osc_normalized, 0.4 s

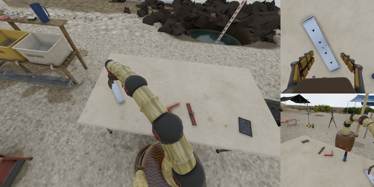R 618 531 102, 0 0 -100, 20 -98 0, 100. Base. Camera 47 210 955, 52 8 -85, 16 -99 0

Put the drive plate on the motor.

[0.009, 0.083, -0.159, -0.002, -0.004, 0.340, -0.24, 0.000, 0.000, 0.000]
